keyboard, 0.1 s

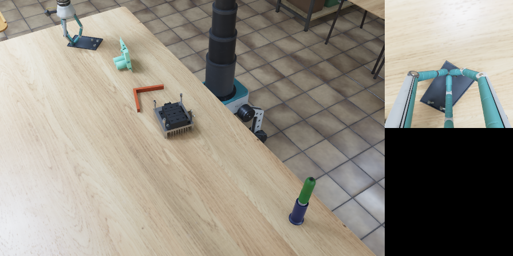R -565 1125 1663, 0 100 0, 17 0 99, 5, tips 0 -10 199, 7 5 198, -8 5 198. Base. Camera 1141, 1 72 69, 100 -1 0

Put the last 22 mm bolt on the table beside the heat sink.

> z2 thumb 0 -1 0 index 1 1 0 middle -1 1 0
